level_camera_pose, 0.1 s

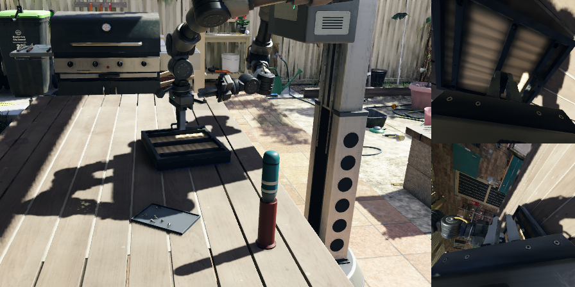R -51 375 1614, -92 12 -37, -14 79 59, 15. L -116 448 1415, 0 100 5, -45 -5 89, 13. Base. Camera 543, 1 34 94, 100 -2 0
R487594654408512463486579559015 L471612604500600505455495589013 B500500500

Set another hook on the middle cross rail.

R487594653 L470616601500600501466499594000
